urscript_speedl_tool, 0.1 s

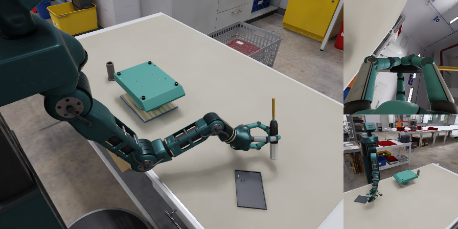R 374 708 673, 99 3 12, 2 -99 11, 16, tips 0 -8 143, 6 4 144, -29 17 153. Base. Camera 813, 0 67 74, 100 -1 0

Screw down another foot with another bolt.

speedl(in_tool([0.001, -0.001, -0.006, -0.05, -0.33, 0.65]), a=5)
rq_move(253)
set_thumb([0.000, 0.000, 0.000])
set_index([0.000, 0.000, 0.000])
set_middle([0.000, 0.000, 0.000])
set_base([0.000, 0.000, 0.00])
